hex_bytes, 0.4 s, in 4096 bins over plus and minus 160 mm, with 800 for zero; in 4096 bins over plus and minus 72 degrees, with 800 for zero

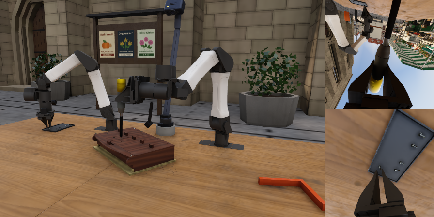R -623 341 1242, -3 100 -1, 97 3 25, 11. L -161 138 883, -94 -3 33, -33 -3 -94, 29. Camera 368, 0 19 98, 100 -1 0

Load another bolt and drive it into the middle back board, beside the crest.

7E98048647E47FD7F6D8E800800800800800800ACF
